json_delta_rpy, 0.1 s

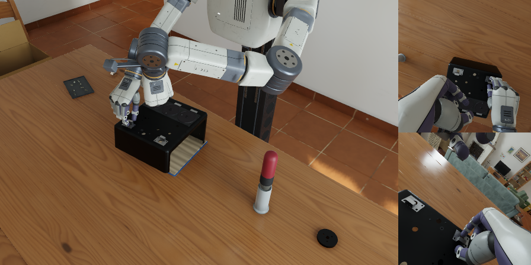R 597 -35 907, 10 7 -99, 97 22 11, 9, tips 15 29 124, 16 63 125, 7 44 74, -10 41 66, -22 39 60. L 578 55 1056, -45 -74 -50, -22 -45 86, 4, tips 15 -33 124, 16 -60 126, 6 -44 74, -10 -40 66, -21 -39 59. Base. Camera 1075 708 1611, -55 -51 -66, -68 74 0

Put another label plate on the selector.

{"left": {"grip": 0.05}}
